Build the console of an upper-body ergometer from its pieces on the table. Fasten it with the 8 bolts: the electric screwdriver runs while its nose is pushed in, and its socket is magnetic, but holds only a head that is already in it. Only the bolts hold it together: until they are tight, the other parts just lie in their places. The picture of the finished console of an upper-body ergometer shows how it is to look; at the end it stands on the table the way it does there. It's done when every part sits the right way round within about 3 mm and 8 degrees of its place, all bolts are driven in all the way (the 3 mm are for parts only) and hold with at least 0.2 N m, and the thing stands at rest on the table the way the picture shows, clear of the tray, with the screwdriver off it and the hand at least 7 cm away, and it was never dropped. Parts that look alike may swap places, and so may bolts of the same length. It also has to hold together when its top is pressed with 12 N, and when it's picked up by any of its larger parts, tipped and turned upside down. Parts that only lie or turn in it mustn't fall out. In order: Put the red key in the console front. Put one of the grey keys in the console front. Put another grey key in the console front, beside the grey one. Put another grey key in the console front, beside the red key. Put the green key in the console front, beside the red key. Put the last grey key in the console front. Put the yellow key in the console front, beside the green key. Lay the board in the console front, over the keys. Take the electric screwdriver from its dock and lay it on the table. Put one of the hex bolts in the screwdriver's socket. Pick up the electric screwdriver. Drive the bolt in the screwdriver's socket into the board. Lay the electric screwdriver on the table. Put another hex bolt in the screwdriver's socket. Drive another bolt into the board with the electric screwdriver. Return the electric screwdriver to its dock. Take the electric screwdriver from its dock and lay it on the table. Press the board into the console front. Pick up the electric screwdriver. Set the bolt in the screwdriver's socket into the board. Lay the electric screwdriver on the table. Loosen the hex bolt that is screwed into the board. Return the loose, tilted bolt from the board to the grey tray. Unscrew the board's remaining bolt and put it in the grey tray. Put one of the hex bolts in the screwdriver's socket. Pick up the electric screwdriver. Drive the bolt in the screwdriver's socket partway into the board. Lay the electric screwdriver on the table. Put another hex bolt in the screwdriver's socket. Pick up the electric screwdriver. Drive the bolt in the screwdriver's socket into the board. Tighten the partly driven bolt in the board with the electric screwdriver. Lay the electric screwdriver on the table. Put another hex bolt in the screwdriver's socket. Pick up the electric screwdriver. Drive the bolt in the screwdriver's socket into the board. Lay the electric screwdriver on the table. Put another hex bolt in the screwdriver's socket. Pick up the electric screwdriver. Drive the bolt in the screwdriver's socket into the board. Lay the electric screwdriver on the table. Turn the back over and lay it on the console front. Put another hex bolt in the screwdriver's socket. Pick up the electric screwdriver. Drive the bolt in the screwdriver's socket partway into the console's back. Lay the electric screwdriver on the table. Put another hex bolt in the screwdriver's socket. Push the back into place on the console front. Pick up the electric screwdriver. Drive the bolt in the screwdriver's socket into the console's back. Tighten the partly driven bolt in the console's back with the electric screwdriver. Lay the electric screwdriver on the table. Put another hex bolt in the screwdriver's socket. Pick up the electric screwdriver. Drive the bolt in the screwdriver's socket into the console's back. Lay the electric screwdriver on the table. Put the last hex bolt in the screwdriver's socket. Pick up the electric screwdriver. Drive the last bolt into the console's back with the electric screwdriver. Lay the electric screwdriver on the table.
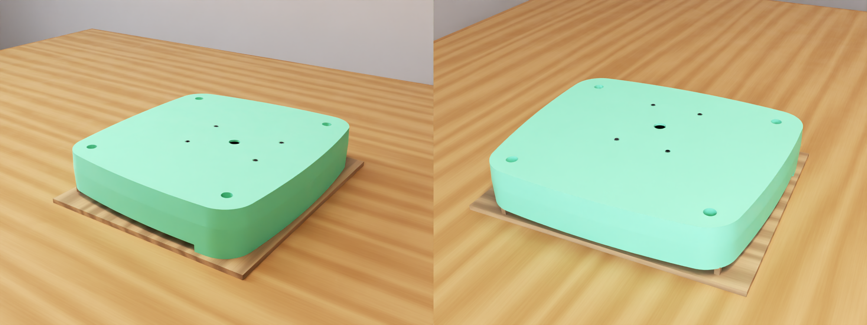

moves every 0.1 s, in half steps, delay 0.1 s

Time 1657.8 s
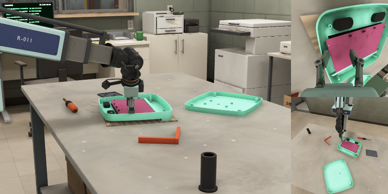C513 R482608643495589545488455588059e466548604

R498500501
hold
R496500500
hold
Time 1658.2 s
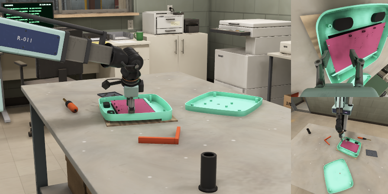C513 R482608643495589545488455588059e466548604

hold
hold
hold
hold
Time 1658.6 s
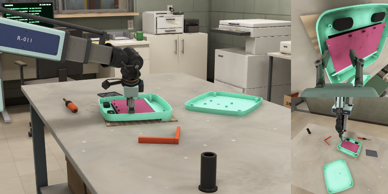C513 R482608643495589545488455588059e466548604

hold
hold
hold
hold
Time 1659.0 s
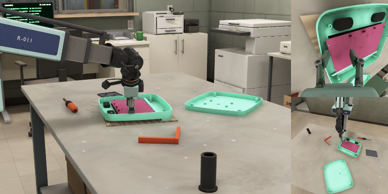C513 R482608643495589545488455588059e466548604

hold
hold
hold
hold
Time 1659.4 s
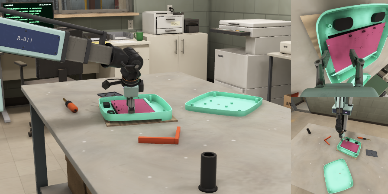C513 R482608643495589545488455588059e466548604

hold
hold
hold
hold
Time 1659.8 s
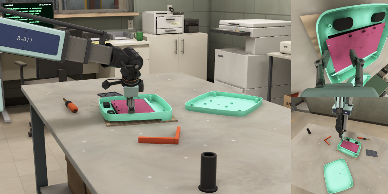C513 R482608643495589545488455588059e466548604

hold
hold
hold
hold
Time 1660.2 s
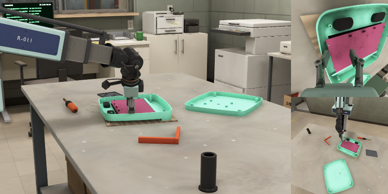C513 R482608643495589545488455588059e466548604

hold
hold
R497502499501500504500
R497502499499500503500
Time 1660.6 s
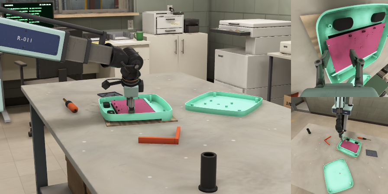C513 R482608643495589545488455588059e466548604

R497502499497500503500
R497502499495502504500
R497502499494502502500
R497502499493500503500
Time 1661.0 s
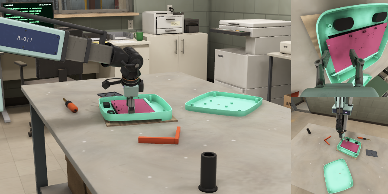C513 R482609643495590542488457590059e466548606

R500502500492500501500
R500504500492500501500
R500504500492500501500
R500504500491502499500
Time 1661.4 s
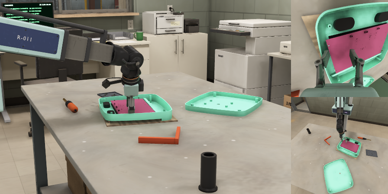C513 R482609643495593538488462592059e466547608

R500504500491502499500
hold
R501502497496500500500
hold
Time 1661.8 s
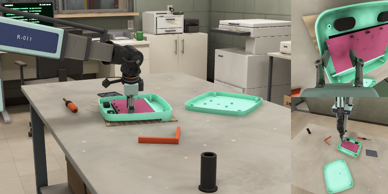C513 R482609643495594533488467594059e466547611

hold
hold
hold
hold
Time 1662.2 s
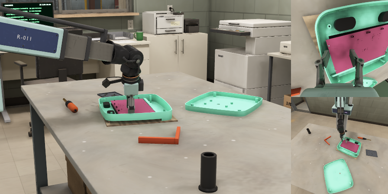C513 R482609643495595532488468594059e466547611

hold
hold
hold
hold
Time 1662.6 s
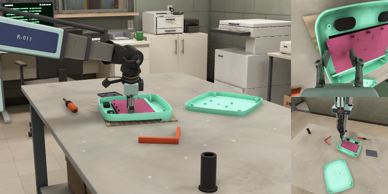C513 R482609643495595532488468594059e466547611

hold
hold
hold
R501502497497500499500
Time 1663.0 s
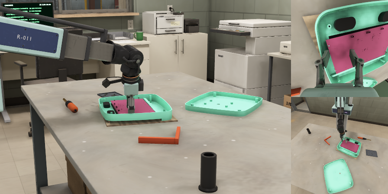C513 R482609643495595532488468594059e466547611

R499502498496500500500
R499502498493500498500
R501502497491500499500
R501502497491500499500
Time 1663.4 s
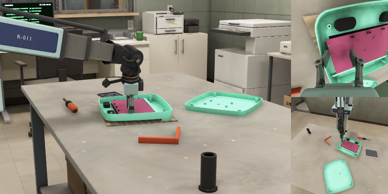C513 R482610643496595530488470595059e466547613

R501500497489500500500
R501500497491500499500
R500500496490500497500
R500500496490500497500
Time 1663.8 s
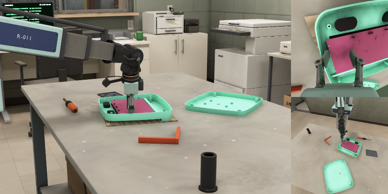C513 R482610643496597525488474596059e466546615

R501500497489500498500
hold
hold
hold
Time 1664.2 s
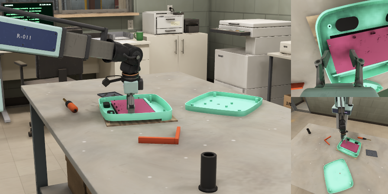C513 R482610643497598519488480597059e466546618

hold
hold
hold
hold
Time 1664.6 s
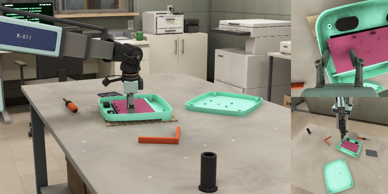C513 R482610643497598519488481597059e466546618

hold
hold
hold
hold
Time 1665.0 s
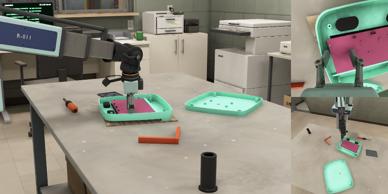C513 R482610643497598519488481597059e466546618

hold
hold
hold
hold
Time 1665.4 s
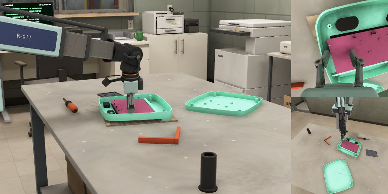C513 R482610643497598519488481597059e466546618

hold
hold
hold
R501496497497500499500
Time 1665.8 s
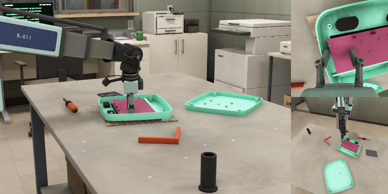C513 R482610643497598519488481597059e466546618

R501492497496500500500
R501490497494500500500
R500488500
R501488502
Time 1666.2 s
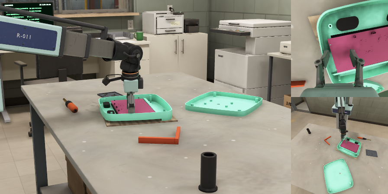C513 R482609642497599517488483598059e466545619

R500486500497500499500
R500486500
R500486500
R502486499
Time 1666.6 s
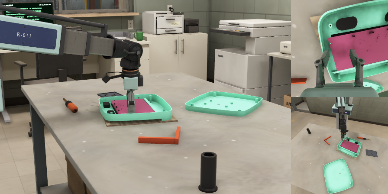C513 R482607642497599515488485598059e466543620

R502486499
R500486500
R501488502
R501492502
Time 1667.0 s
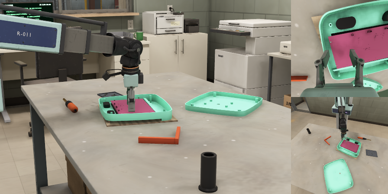C513 R482604642497599515488485598059e466541620

R500496500
hold
hold
hold
hold
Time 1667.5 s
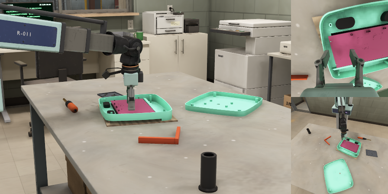C513 R482603642497599515488485598059e466540620

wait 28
R501496502
R501486502500498500500
R498476507500492500496
R490480523499478498500
R483488543499462498490
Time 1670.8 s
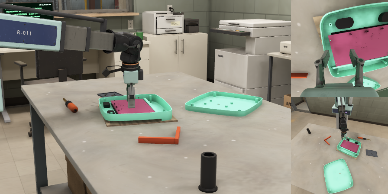C513 R482601642497599515486485598059e466538620

R476498559497446497500
R475500568496438495494
R475502572496434495500
R474502577496434495495
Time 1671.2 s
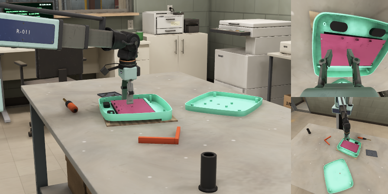C513 R479600652495599512455487588044e464537629

R473502575496434495500
R472500576494434496495
R471502574496432495500
R472502576497432497494
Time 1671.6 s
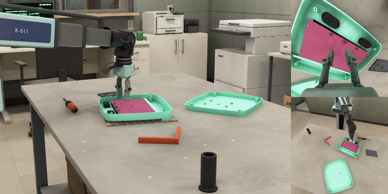C513 R474600665495600507424491564033e461537642

R473502575497432497500
R475500579496434495495
R473500579496434495500
R472502577496434495495
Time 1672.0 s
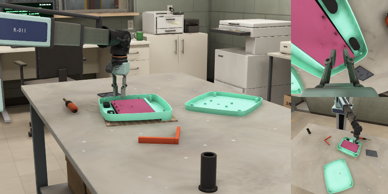C513 R470600679495600503404495528022e458538656

R472502576496434495500
R475504568496438495500
R479510556497450497500
R485518538497464499500
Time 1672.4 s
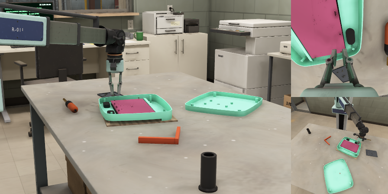C513 R466601692498600500401498490016e453538670

R492526523499478498500
R496528512500490500503
R500520504
hold
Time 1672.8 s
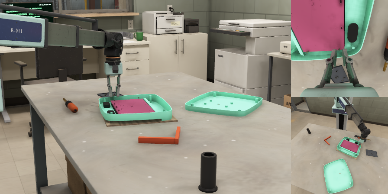C513 R464605696499600499403498477017e451542676

R500504500500500500494
hold
hold
hold
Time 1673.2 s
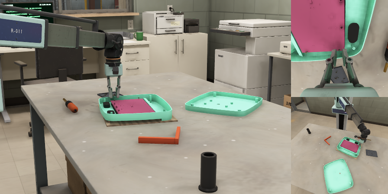C513 R464606696498600499403498477014e451543676

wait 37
R500502500
R500506500
R502510499
R502512499
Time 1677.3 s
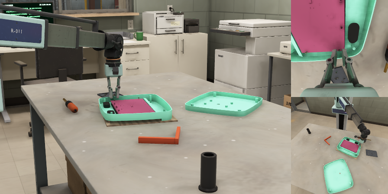C513 R464606696498600499403498477014e451543676

R501510497
R499510498
hold
R500506500
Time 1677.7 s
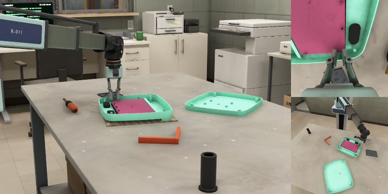C513 R465608695498600499403498477014e451545676

hold
R500504500
hold
R500504500
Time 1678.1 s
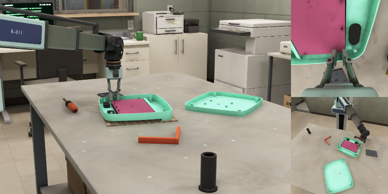C513 R465609695498600499403498477014e451545676

R500504500
R500504500
R500506500
R500500500
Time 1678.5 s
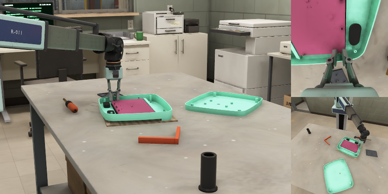C513 R465609695499600499403498477014e451546676

hold
hold
hold
hold
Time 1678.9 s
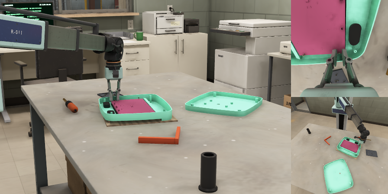C513 R465609695499600499403498477014e451546676

hold
hold
hold
hold
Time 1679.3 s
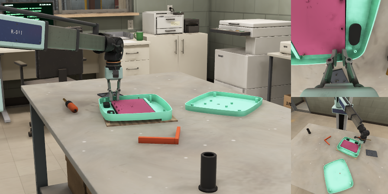C513 R465609695498600499403498477014e451546676

hold
hold
hold
hold
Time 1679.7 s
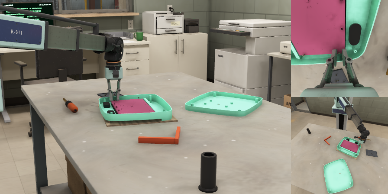C513 R465609695498600499403498477014e451546676

hold
hold
hold
hold
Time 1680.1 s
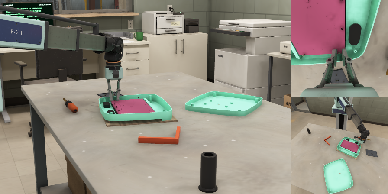C513 R465609695498600499403498477014e451546676

hold
hold
hold
hold
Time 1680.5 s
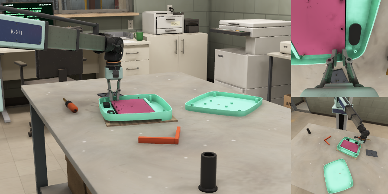C513 R465609695498600499403498477014e451546676

hold
hold
hold
hold
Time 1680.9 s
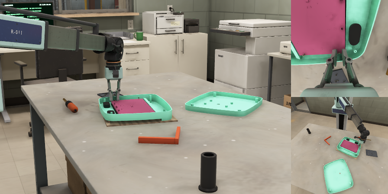C513 R465609695498600499403498477014e451546676

hold
hold
hold
hold
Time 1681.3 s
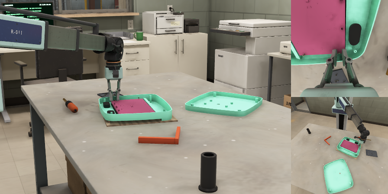C513 R465609695498600499403498477014e451546676

hold
hold
hold
hold
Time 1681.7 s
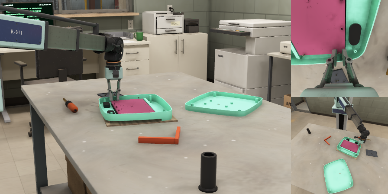C513 R465609695498600499403498477014e451546676

hold
hold
R501500502
hold
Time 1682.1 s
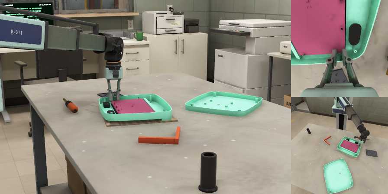C513 R465609695498600499403498477014e451546676

hold
hold
hold
hold
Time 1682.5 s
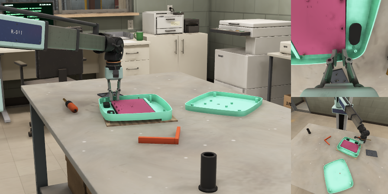C513 R465609696498600499403498477014e451546676

hold
hold
hold
hold
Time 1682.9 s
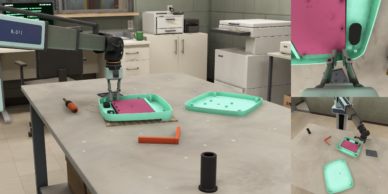C513 R465609696498600499403498477014e451546676

hold
hold
hold
R502500499500500500486
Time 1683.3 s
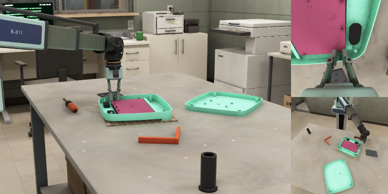C513 R465609696498600499403498477014e451546676

hold
hold
R501500502
hold
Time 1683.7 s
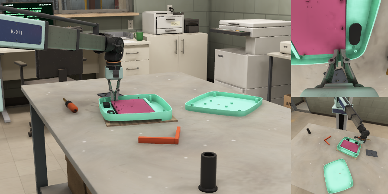C513 R465609696498600499403498477005e452546676

hold
hold
hold
hold
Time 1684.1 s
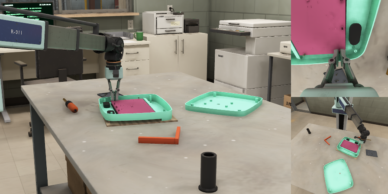C513 R465609696498600498403498477004e451546676

hold
hold
hold
hold
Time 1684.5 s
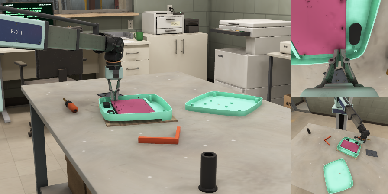C513 R465609696498600498403498477004e451546676

hold
hold
hold
hold
